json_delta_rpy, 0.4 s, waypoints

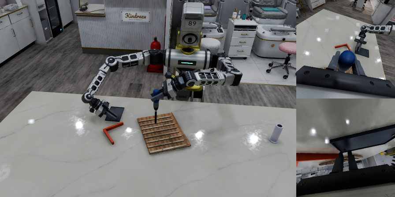R 409 -431 25, -1 77 -64, -100 -1 0, 14. L 516 -171 279, 11 -84 -53, -99 -14 0, 34. Base. Camera 1492 -57 940, -82 -12 -57, -15 99 0

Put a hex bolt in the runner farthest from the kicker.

{"right": {"position": {"x": -4.0, "y": 0.3, "z": -3.1}, "rotation": {"roll": 0.0, "pitch": -0.1, "yaw": -0.2}, "grip": 0.09}, "left": {"position": {"x": -0.1, "y": 0.3, "z": 0.7}, "grip": 0.00}, "base": {"forward": -0.1, "left": 0.0, "turn_left": 0.0}}
